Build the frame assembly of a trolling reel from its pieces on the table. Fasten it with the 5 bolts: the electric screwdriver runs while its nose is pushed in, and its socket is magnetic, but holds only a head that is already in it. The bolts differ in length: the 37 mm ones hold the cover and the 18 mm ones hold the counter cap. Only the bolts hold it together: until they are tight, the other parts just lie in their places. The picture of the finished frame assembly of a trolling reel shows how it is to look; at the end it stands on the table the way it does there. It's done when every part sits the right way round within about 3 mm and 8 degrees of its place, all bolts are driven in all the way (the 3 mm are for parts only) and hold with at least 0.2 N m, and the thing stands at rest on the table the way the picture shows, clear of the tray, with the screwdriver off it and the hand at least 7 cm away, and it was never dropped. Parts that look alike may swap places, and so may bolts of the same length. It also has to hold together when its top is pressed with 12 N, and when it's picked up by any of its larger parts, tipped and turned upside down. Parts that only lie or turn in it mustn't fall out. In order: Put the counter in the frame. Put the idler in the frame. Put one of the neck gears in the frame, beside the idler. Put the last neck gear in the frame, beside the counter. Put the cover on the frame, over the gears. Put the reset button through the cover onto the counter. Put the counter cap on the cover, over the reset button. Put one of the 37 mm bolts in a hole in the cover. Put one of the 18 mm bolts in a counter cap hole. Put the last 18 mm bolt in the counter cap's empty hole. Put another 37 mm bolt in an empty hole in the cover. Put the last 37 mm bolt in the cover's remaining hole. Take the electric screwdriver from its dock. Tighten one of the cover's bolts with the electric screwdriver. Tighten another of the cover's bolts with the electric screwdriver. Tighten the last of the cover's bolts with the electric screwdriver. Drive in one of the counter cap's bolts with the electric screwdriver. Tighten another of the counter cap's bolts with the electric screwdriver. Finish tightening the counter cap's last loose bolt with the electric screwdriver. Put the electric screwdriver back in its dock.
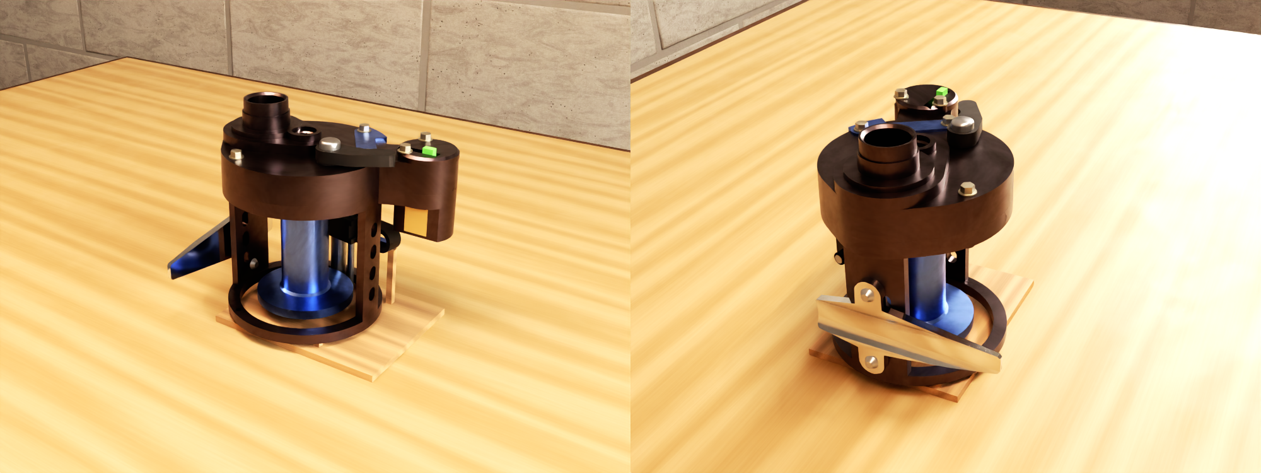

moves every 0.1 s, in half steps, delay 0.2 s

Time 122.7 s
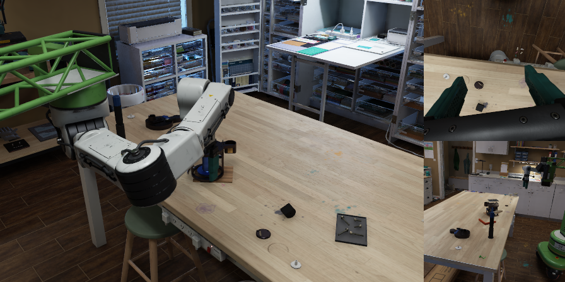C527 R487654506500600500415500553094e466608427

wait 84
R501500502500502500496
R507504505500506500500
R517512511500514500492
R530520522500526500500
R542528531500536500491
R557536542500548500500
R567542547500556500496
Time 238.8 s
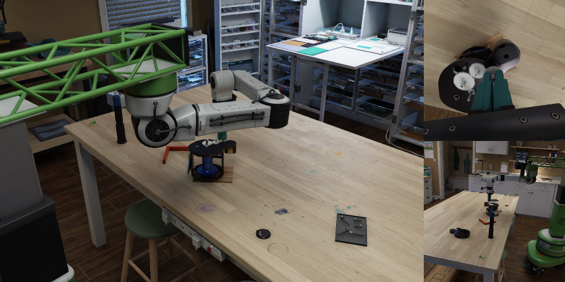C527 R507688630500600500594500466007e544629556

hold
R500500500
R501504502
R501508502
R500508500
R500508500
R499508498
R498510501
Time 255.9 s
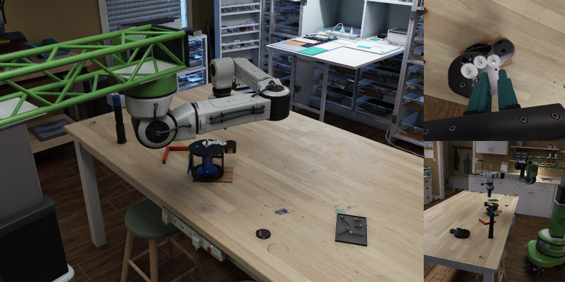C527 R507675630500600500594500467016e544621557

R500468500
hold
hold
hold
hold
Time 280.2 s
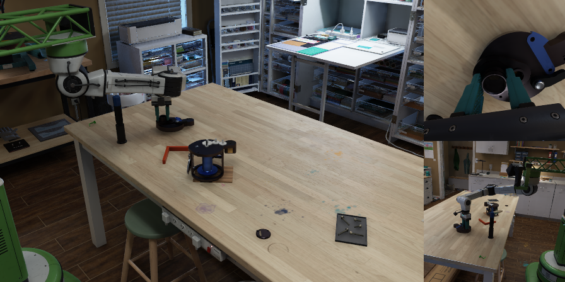C527 R436714742499600500600501506038e455642663

R500492500
hold
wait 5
R500496500501500497500
hold
hold
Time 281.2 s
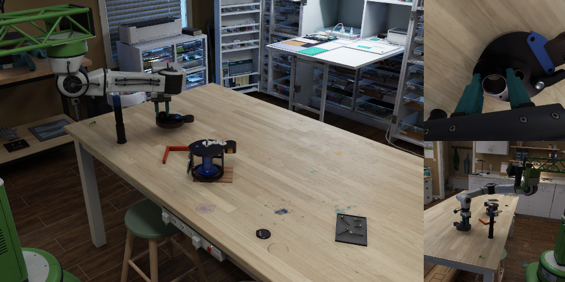C527 R436710742499600500600501506038e456640663

R501494497
R503488494
R508480489
R515472478
R524466464
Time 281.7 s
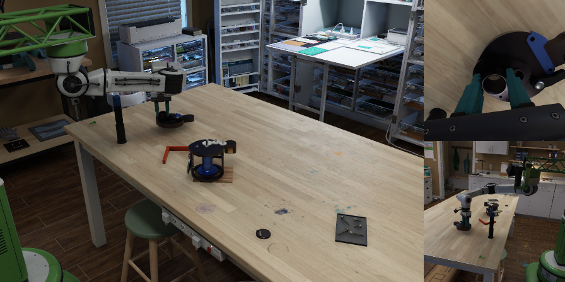C527 R436709742500600500600500506038e456639662

R531458449
R535450439499500498500
R541444429
R546444422
R548446421e515476416
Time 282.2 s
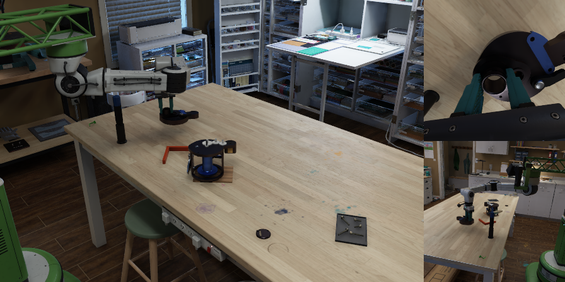C527 R443699730500600500600500506038e461634651

R547446424
R547446424499500498500
R548446421
R550444420
R549446418499502498500
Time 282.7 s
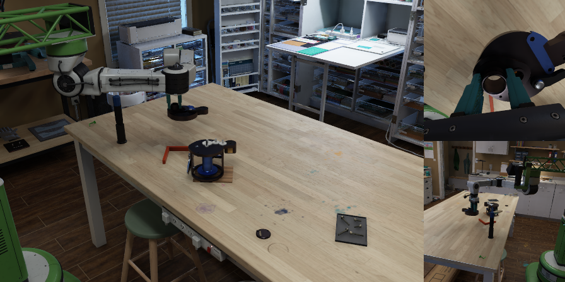C527 R456686710500600500600500506038e464627630

R550452417
R550460417
R552468416498500496500
R553476414
R554486411
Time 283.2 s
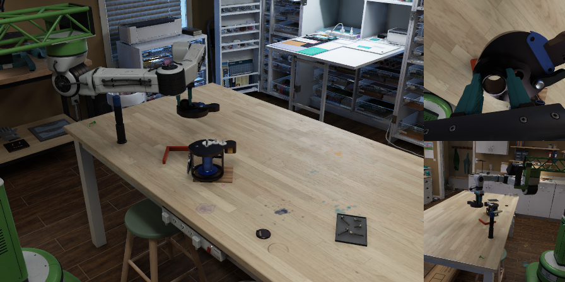C527 R469674688501600500600499505038e463620608

R554492408
R554494408
R557494409e471506436
R557494409
R555496410501502497500
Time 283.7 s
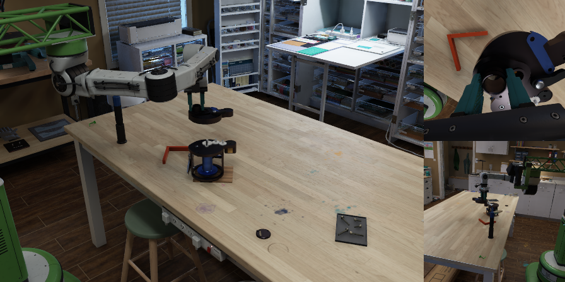C527 R483672665501600499600499505038e456618589

R554498408
R554498408
R555494410498500496500
R550492417
R542496431
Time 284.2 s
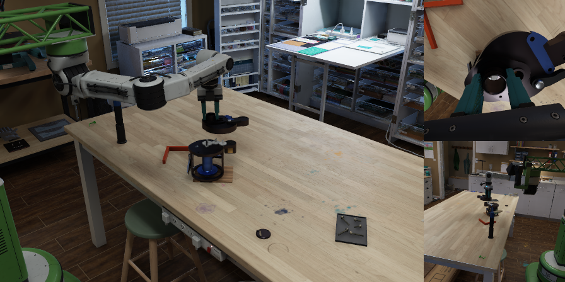C527 R497672641501600500600499504038e449619575

R534500445
R525500459
R517498472
R509498488
hold
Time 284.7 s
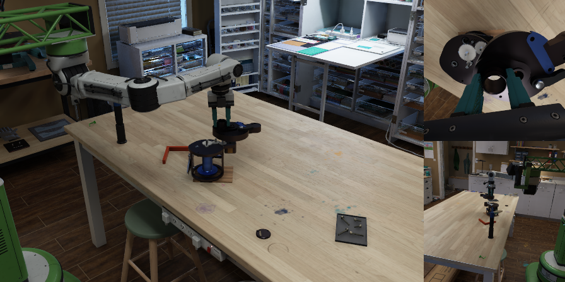C527 R506672626502600499600498504038e445619570

R500496500
hold
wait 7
R492498502
R480498502
R461500503
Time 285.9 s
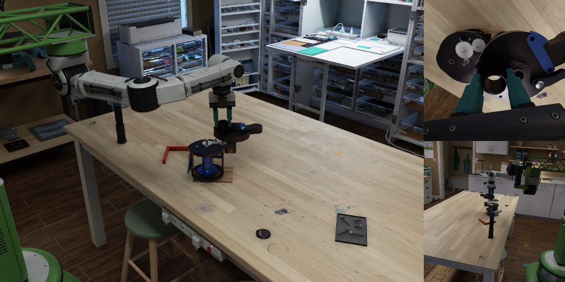C527 R507672625502600499600498504038e445619570

R444500506
R429502507499500498500
R423504506498502496500
R429510505
R441514505e478518476
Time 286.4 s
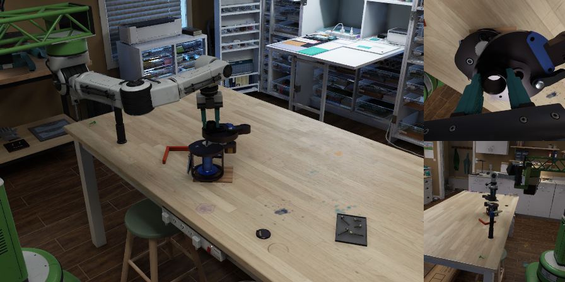C527 R494673626503600498600497504038e441619564

R459518504
R476518502
R489516501
R497512499
R500506500
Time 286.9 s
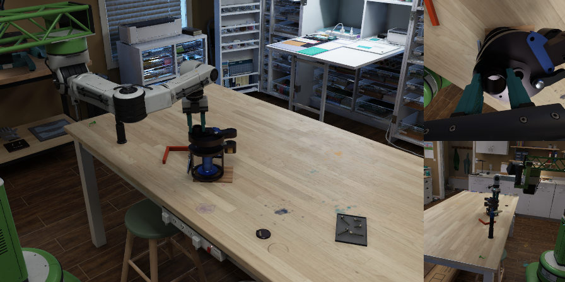C527 R482678627503600498600497504038e436623559

hold
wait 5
R500498500
hold
R500500500
hold
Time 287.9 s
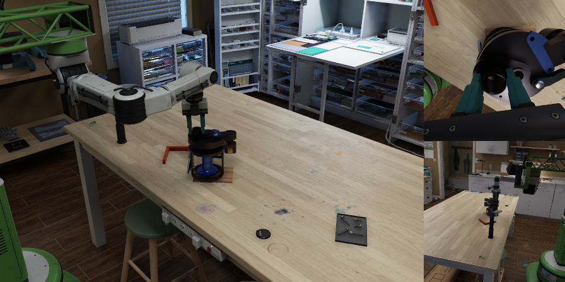C527 R482680627503600498600497504038e435624559

R499500498
hold
R500498500
hold
hold
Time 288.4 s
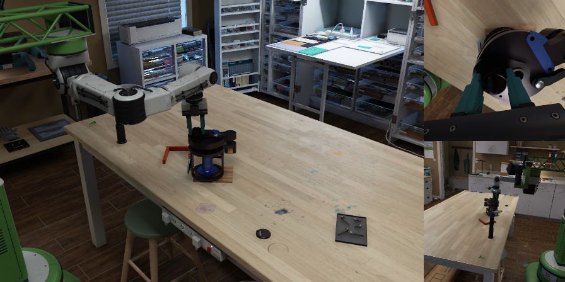C527 R482680627504600498600496504038e435624559

R498500501
hold
R497498499502498499500
R499498498
R502498499
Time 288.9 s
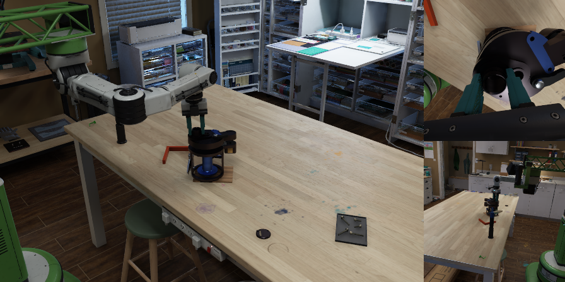C527 R482680627504600498600496504038e435624559

hold
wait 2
R500498500
R498502501
R498504501
R500504500
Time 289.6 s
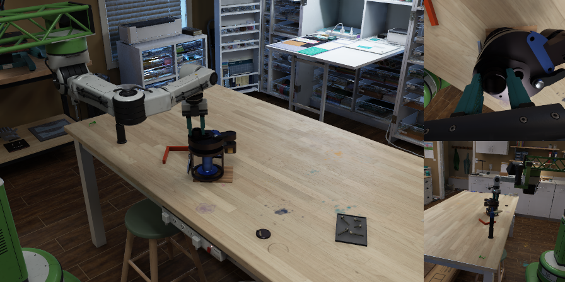C527 R482681627503600499600497504038e435624559

R500502500
R502500499
R502500499
R500500500
hold
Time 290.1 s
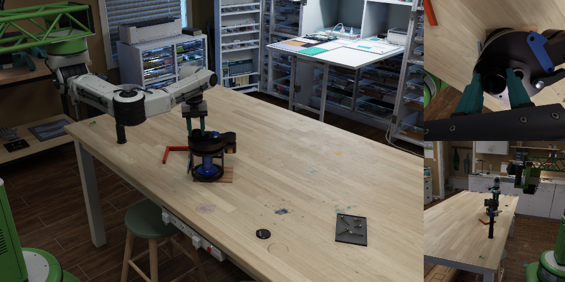C527 R482682627504600499600496504038e435625559

R500498500
hold
R502502499
R502504499
R501506502
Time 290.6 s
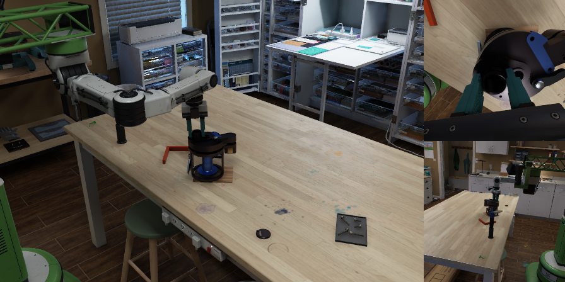C527 R482683627503600499600497504038e435625559

R501504502
R501504502
R500504500
R500504500
hold
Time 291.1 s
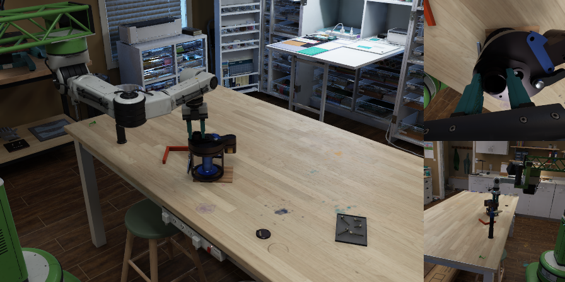C527 R482684627503600498600497504038e435626559

hold
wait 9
R500498500
R501492502503502501500
R501490502504502503500
R500492500
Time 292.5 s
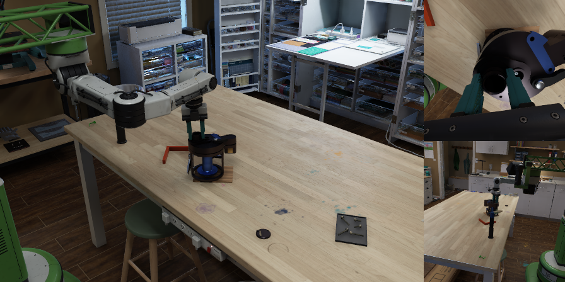C527 R482685627504600499600496504038e435627559

R500498500
hold
R500500500
hold
hold
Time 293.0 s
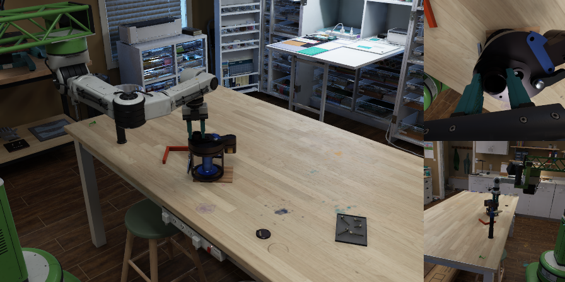C527 R482684627503600500600497503038e435627559

R502500499
hold
R500500500
R498500501
hold
R497498499
R499498498
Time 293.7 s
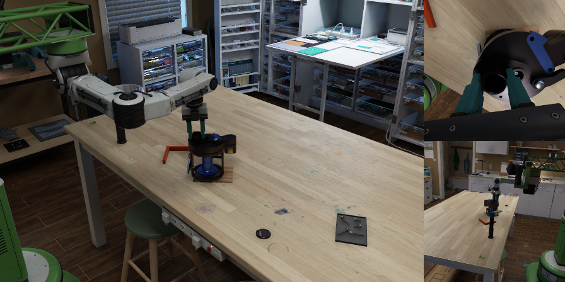C527 R482685627503600500600497503038e434627558

hold
R502496499
hold
hold
R500496500
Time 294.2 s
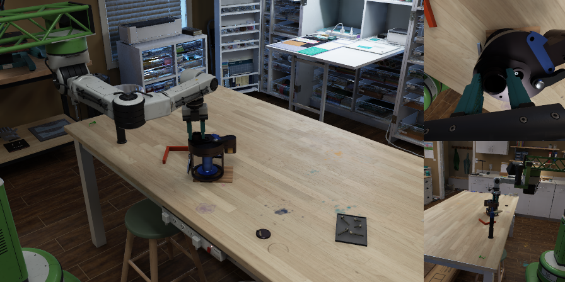C527 R482685627502600500600498503038e434627558

hold
hold
R500498500
hold
hold
R500498500
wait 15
R500500500500500500515
R500500500500500500514
hold
hold
hold
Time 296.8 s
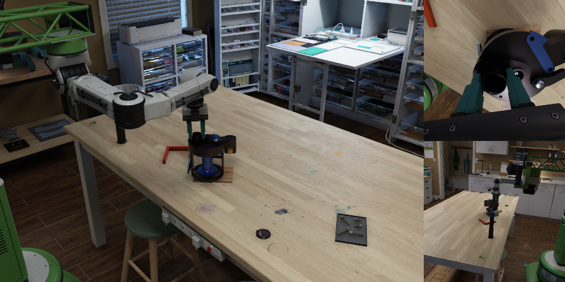C527 R482685627502600500600498503038e435627558

hold
hold
R500494500
R500488500
R500478500
R500468500
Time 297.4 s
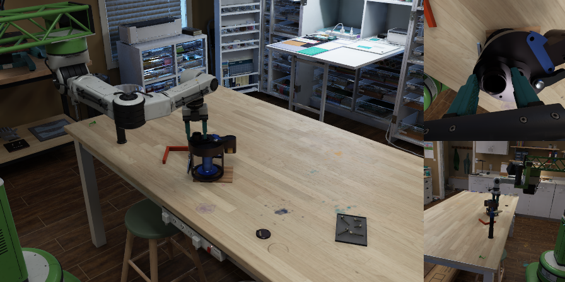C527 R482685627502600500600498503052e435627558

R500452500
R500444500
R500450500
R500462500
R500478500
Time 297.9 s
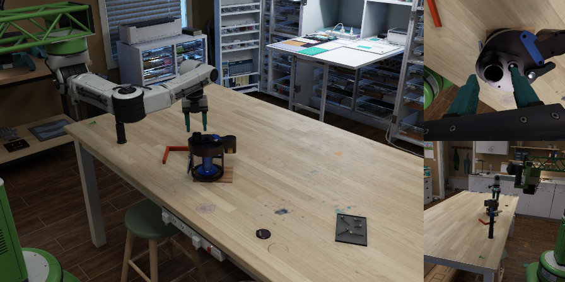C527 R482675627503600500600497503052e435622558

R500492500
hold
hold
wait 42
R496500505500498500500
R487498509500496500500
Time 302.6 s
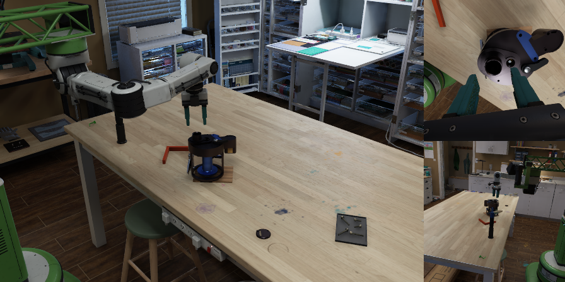C527 R482670627502600500600498503052e435619559

R475496521500492500500
R464494534500488500500
R449494549500484500504
R435494561500480500500e521502521
R427494570500476500500
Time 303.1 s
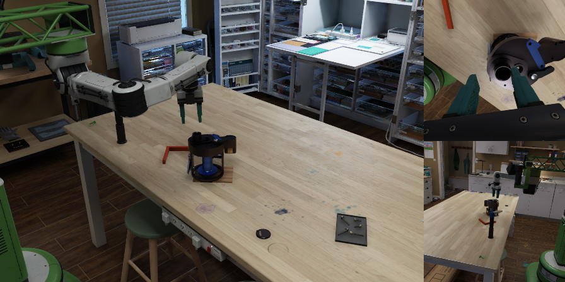C527 R476670633503600500599497510052e436618559

R423492575498476501500
R419492577498474501500
R416492576499474503500
R418492575501474502500
R421490576501474502500
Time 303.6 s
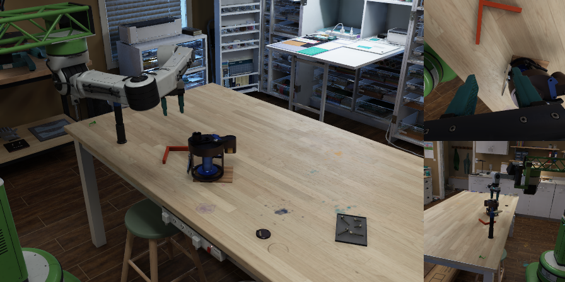C527 R457668651503600500595498531056e444617568

R421488576501474502500
R421488576500474500500
R421490576500474500500e545490606
R423490575499474503500
R423490575499474503500
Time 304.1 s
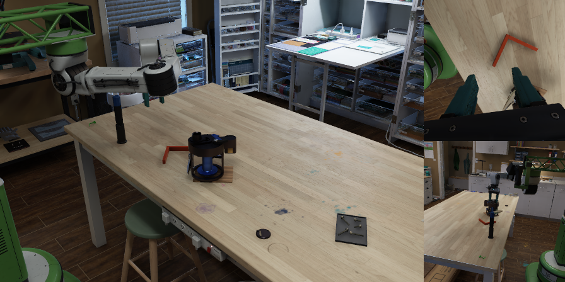C527 R436665671502600500585498553056e456613589

R421490576500474500500
R421492576500474500500
R422492578501476502500
R421492576501474502504
R418494575501474502500
